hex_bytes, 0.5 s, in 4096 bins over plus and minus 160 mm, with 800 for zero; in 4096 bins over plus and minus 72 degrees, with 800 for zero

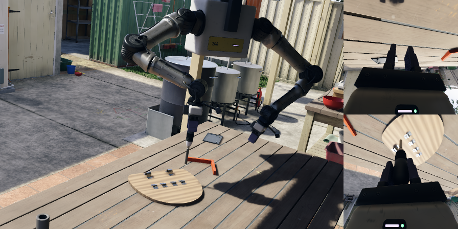R 159 539 1560, 0 100 0, 5 0 -100, 31. L 547 718 1994, -33 94 4, -48 -13 -87, 24. Base. Camera 801, 4 30 95, 99 -13 0

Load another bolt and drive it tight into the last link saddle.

34BAFF90C800800800FFF4DE3898F2805A498A2BF3800800800
